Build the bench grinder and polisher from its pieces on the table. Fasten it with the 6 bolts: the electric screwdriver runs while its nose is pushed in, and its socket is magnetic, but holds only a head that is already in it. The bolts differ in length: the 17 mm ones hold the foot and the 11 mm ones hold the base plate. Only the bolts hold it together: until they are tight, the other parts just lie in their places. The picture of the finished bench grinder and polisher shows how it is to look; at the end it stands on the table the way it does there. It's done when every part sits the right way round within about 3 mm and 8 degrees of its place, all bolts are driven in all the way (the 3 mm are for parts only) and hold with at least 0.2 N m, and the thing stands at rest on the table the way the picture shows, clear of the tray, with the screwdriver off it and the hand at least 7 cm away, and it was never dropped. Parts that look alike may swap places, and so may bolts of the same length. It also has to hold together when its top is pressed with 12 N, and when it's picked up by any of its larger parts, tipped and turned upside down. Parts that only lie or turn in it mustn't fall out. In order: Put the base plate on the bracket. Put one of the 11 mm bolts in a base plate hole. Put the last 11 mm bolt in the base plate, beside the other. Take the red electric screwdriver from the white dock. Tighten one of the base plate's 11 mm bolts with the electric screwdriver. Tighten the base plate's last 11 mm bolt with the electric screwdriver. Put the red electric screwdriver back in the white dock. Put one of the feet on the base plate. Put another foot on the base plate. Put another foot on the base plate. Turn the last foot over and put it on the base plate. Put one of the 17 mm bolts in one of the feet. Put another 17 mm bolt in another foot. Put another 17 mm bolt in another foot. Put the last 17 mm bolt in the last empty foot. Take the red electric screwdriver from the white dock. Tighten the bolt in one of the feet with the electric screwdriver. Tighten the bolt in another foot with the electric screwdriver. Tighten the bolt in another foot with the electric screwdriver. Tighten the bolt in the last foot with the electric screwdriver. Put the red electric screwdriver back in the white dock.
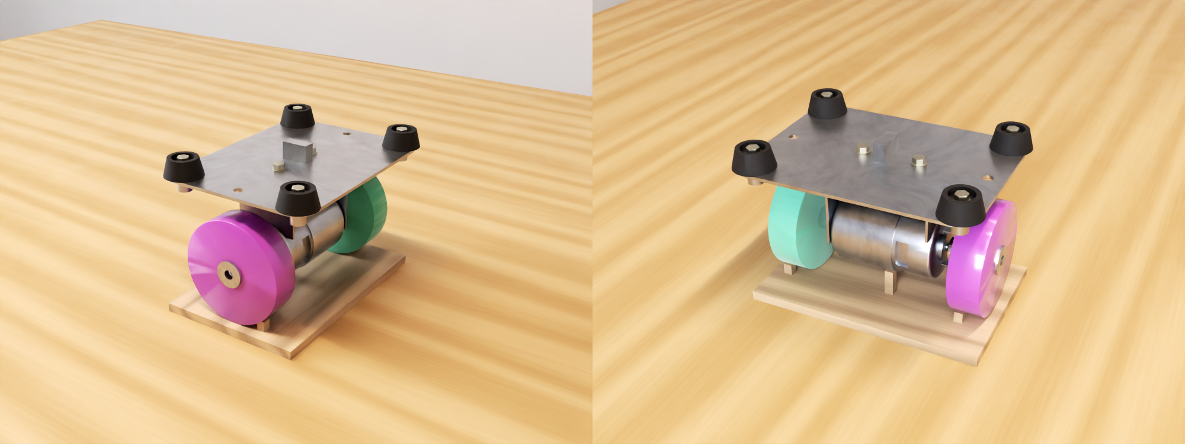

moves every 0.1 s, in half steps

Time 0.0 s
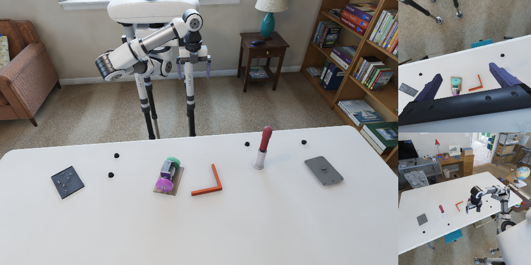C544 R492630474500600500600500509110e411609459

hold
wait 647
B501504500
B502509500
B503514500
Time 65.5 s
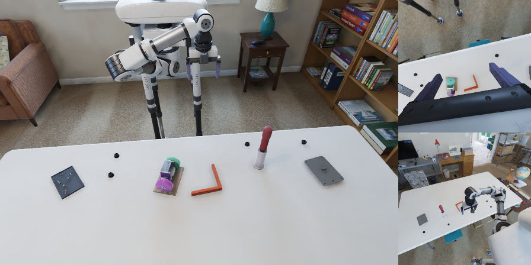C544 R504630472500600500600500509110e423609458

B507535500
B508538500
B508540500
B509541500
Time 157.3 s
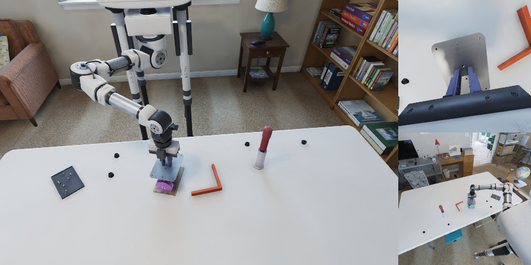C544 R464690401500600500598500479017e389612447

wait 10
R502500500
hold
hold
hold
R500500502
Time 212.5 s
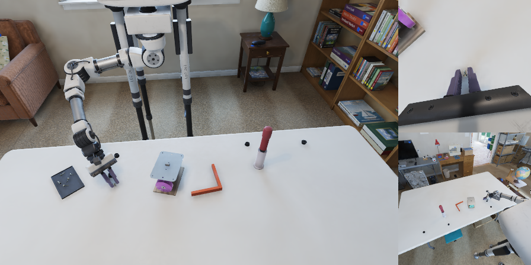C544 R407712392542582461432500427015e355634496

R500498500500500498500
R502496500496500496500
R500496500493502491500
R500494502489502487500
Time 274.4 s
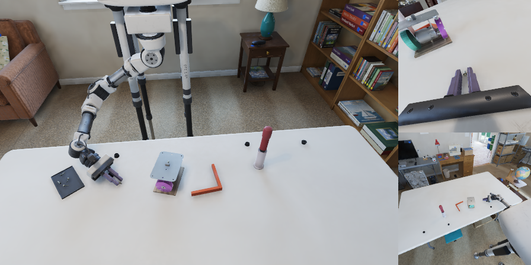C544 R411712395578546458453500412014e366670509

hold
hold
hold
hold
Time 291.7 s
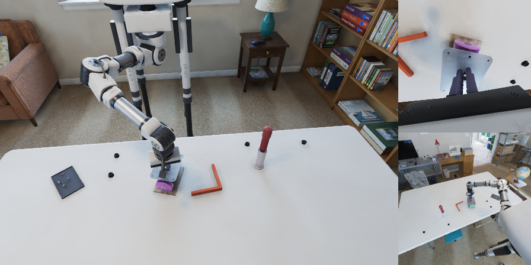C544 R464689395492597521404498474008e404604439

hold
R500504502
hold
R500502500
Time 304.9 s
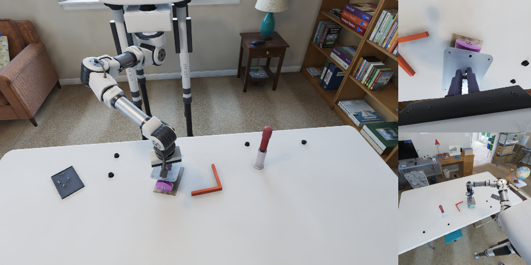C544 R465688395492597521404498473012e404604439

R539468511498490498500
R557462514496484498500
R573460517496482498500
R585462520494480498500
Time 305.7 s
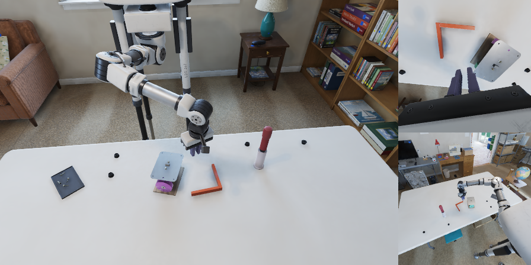C544 R496672402491599513415499448021e422596434

R591460520494478496535
R591460520496478496500
R591462520496478496500
R591464520496476496500
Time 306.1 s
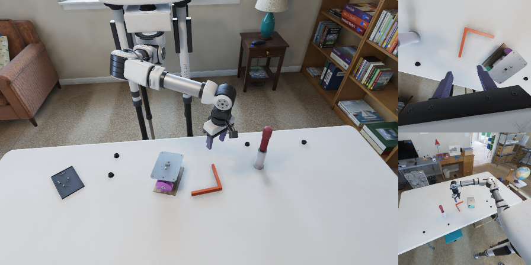C544 R516663407492599508425499434056e436594433

R591464522496476494500
R591466522496478494500
R593468522496478494500
R595470523496476494500
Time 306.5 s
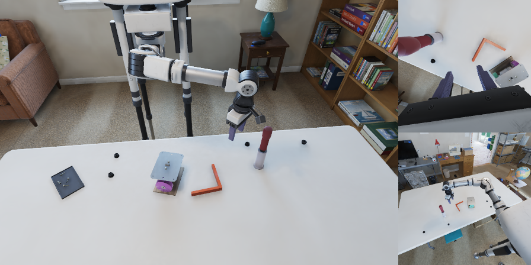C544 R536656412495600504437500422056e452593434

R595472523496476494500
R591478522496478494500
R587484522496480494500
R575492519496482496500
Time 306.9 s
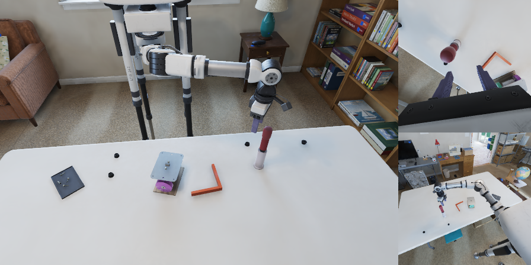C544 R556650417498600502452501412056e469594437

R557496514498486496500
R536498508498490496500
R520500503
R508500501
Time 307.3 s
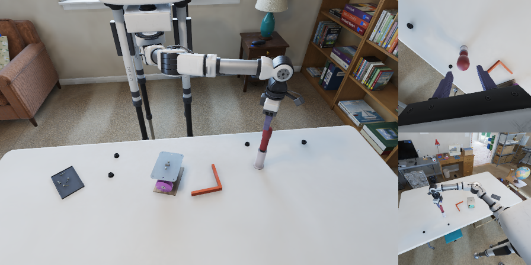C544 R565650419500600500459500409056e477595439

hold
hold
R500500500
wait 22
R500502500
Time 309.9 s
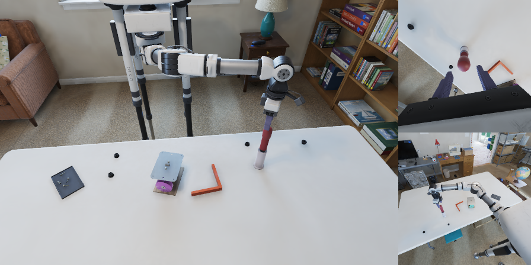C544 R565650419501600500459500409056e477595440

R502504500
R502512500
R504522500
R504536498
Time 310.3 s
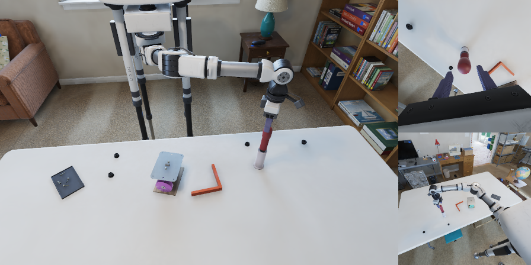C544 R566654419501600500459500409056e477597439

R502550498
R502558500
R500560500
R500556500
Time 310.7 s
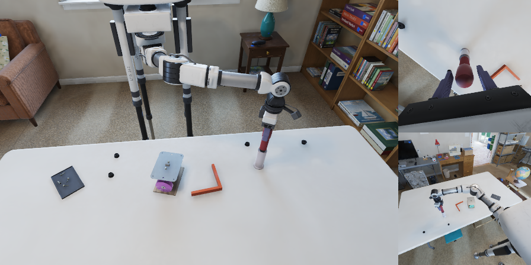C544 R566666419500600500459500409056e477602438

R500550500
R500538500
R500526500
R500514500
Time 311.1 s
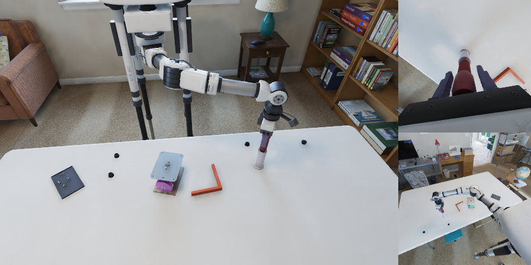C544 R566673419500600500458500409056e478606437

R502508500
R500506500
R500504500
hold
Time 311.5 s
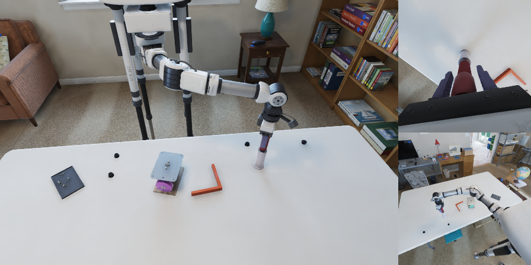C544 R566675419501600500458500409056e478607437

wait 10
R500500500500500500460
R500500500500500500460
R500500500500500500460
hold
R500500500500500500460
R500500500500500500464
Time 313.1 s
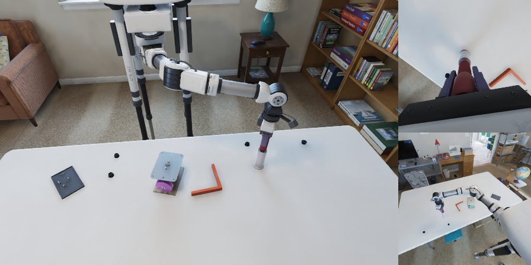C544 R566675419501600500459500409037e478607437

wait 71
R500498500
R500490500
R500480500
R502462500
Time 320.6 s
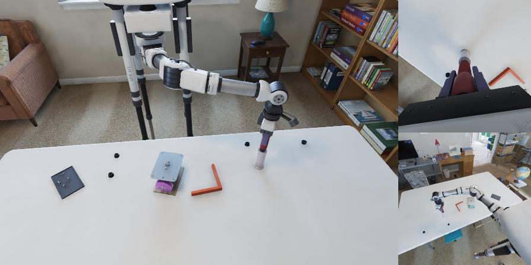C544 R566672419500600500459501409037e478606437

R502446502
R500432502
R500424500
R498424500
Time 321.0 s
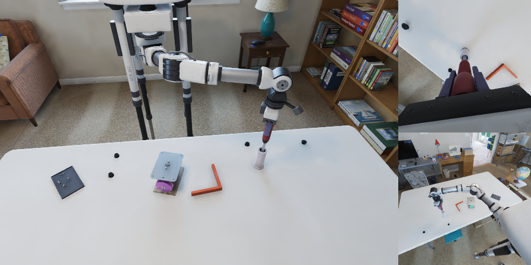C544 R566659419501600500459501409037e478600438

R494428500
R478440498
R462456497
R442472496
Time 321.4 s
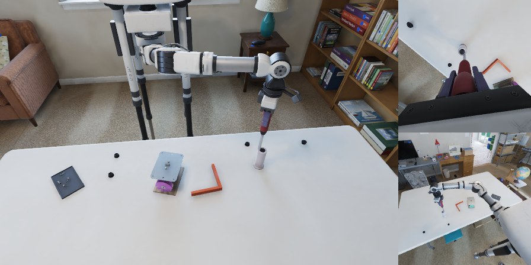C544 R560646418501600500459500409037e473593439

R424482497
R408490494
R400494493e401500481
R398496495
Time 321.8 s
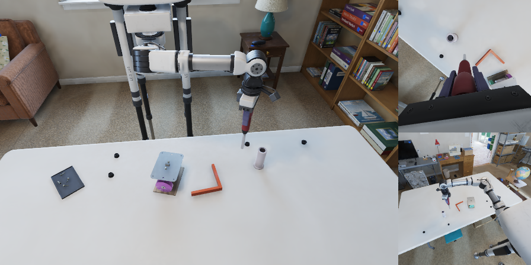C544 R540645417501600500459500409037e454590435

R398498495e402504491
R398498495
R400498493
R404498493
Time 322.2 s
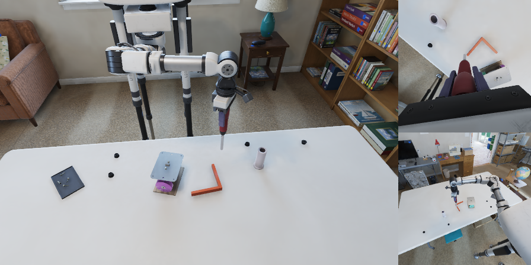C544 R519644416501600500459500409037e432590435

R410498494
R424498497
R442498498
R464498498
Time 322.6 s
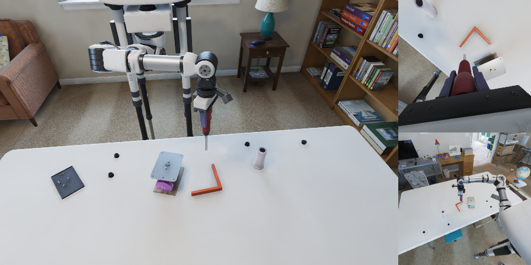C544 R503644415501600500458500409037e417590438

R482498499
R494498500
hold
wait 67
R498496500
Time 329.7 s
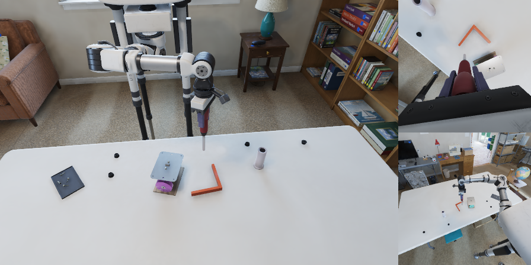C544 R502644415501600500459500409037e415590439

R498494500
R492492499
R482492497
R464494494
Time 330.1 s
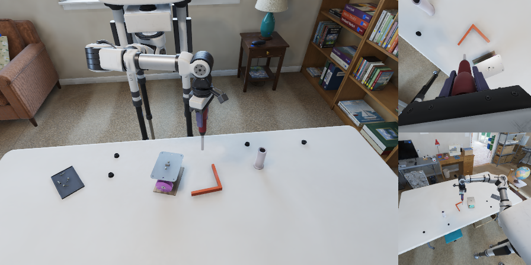C544 R500643414501600500459500409037e413590439

R445496488
R427498485
R417502482
R411506480
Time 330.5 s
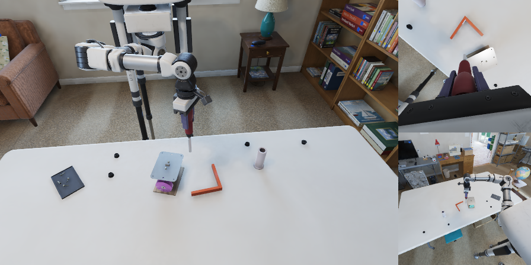C544 R486644411501600500459500409037e401591444

R409508480
R415508482
R427508485
R447508488
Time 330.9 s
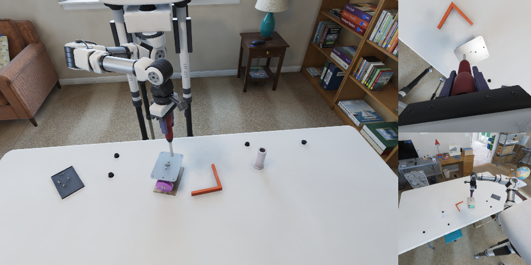C544 R467646407501600500459501409037e388594451

R466508492
R482506495
R492504499
hold
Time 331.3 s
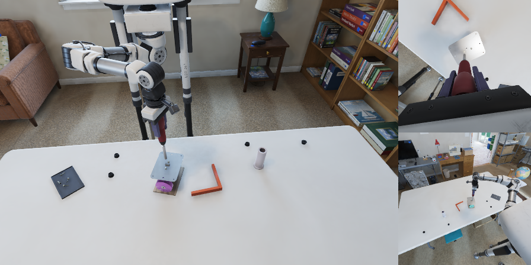C544 R462648406501600500459500409037e385595454

R500500500
hold
R500498500
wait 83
R502498498
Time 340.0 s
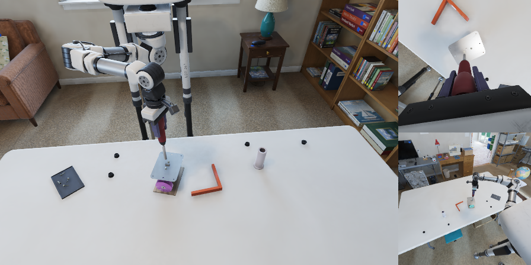C544 R462648406501600500459500409037e385595453

R506498496
R512500495
R512502497
R510504497
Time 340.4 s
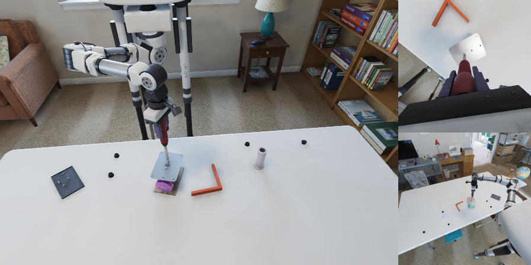C544 R465649405501600500458500409037e387596452

R506506496
R502506498
hold
R498500502
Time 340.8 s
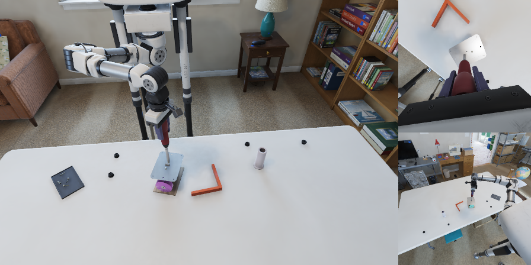C544 R465650405501600500459501409037e388596451

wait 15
R500498500
hold
hold
R500500500
hold
R500502500
